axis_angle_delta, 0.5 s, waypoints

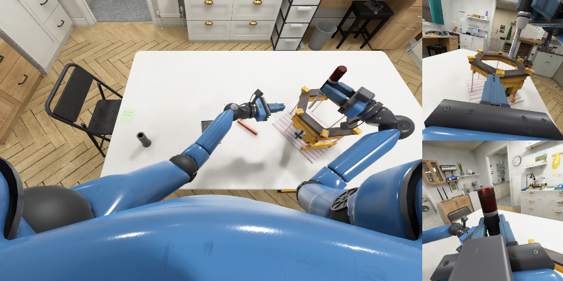R 517 -408 380, 74 68 0, 68 -74 1, 29. L 550 -306 217, 18 -98 -10, -98 -19 0, 2. Base. Head 0 64. Camera 93 0 826, 44 0 -90, 0 -100 0

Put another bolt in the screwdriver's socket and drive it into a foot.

right position: 2.7 8.4 0.0; rotation: -0.01 0.01 1.00 7.7; gripper: 0.0
left position: 0.0 0.0 0.0; gripper: 0.0
base: 0.0 0.0 0.0
head: 0.2 0.0
